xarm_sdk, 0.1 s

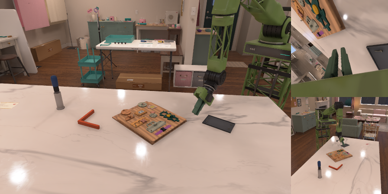R 887 29 61, 71 10 -69, -70 17 -70, 10. Base. Camera 1602 539 593, -54 -71 -45, -79 61 0
arm.set_servo_cartesian([887.1, 29.4, 61.0, -134.9, 11.0, -92.8])
arm.set_gripper_position(83)
base.move(0.0, 0.0, 0.0)

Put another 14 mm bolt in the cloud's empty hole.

arm.set_servo_cartesian([843.4, 32.1, 58.6, -135.8, 25.1, -102.1])
base.move(-0.2, 0.2, 0.0)
